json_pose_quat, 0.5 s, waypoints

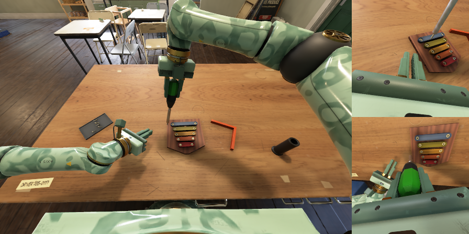R 498 9 246, -21 16 -97, 15 -97 -19, 34. L 426 117 88, 70 -49 -52, -54 -84 6, 7. Base. Camera 165 -1 544, 60 -1 -80, -1 -100 0
{"right": {"position": [0.498, 0.009, 0.246], "rotation": [0.089, -0.988, -0.085, 0.097], "gripper": 0.034}, "left": {"position": [0.426, 0.117, 0.088], "rotation": [0.163, 0.842, -0.229, 0.460], "gripper": 0.007}, "base": [0.000, 0.000, 0.000]}

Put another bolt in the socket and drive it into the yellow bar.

{"right": {"position": [0.457, -0.086, 0.229], "rotation": [0.013, -0.996, -0.085, 0.005], "gripper": 0.000}, "left": {"position": [0.456, 0.212, 0.085], "rotation": [0.225, 0.932, 0.102, 0.265], "gripper": 0.009}}
